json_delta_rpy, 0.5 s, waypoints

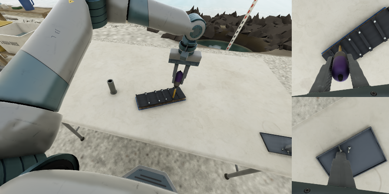R 440 -606 775, 0 0 -100, 58 81 0, 0. L 607 -39 932, 2 -1 -100, -1 100 -1, 33. Base. Head 14 50. Camera 129 16 1338, 62 16 -77, 24 -97 0

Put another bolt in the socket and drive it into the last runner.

{"right": {"position": {"x": 3.4, "y": 0.4, "z": 3.5}, "rotation": {"roll": -0.3, "pitch": 0.2, "yaw": 0.0}}, "left": {"position": {"x": -2.2, "y": 0.5, "z": -1.4}, "rotation": {"roll": -0.1, "pitch": 0.1, "yaw": 0.0}, "grip": 0.00}, "base": {"forward": 0.1, "left": -0.2, "turn_left": 0.0}, "head": {"pan": -0.2, "tilt": 0.1}}
